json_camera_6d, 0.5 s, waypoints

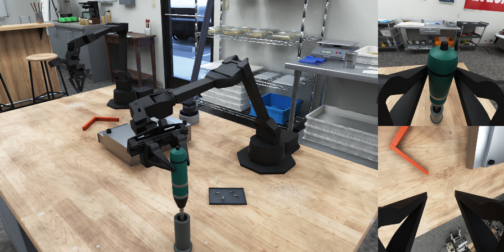R -500 -164 1325, 10 100 2, 58 -4 -82, 45. L -23 85 639, 55 60 -58, -82 25 -51, 37. Camera 587, -2 -91 -41
{"right": {"position": [-0.500, -0.164, 1.325], "rotation": [0.812, -0.091, 0.576, 0.575, -0.036, -0.817], "gripper": 0.045}, "left": {"position": [-0.023, 0.085, 0.639], "rotation": [0.161, -0.759, -0.630, -0.820, 0.252, -0.513], "gripper": 0.037}}

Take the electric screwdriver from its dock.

{"right": {"position": [-0.449, -0.153, 1.266], "rotation": [0.902, -0.412, 0.130, 0.096, -0.102, -0.990], "gripper": 0.052}, "left": {"position": [-0.035, 0.031, 0.619], "rotation": [0.165, -0.758, -0.631, -0.825, 0.245, -0.510], "gripper": 0.027}}
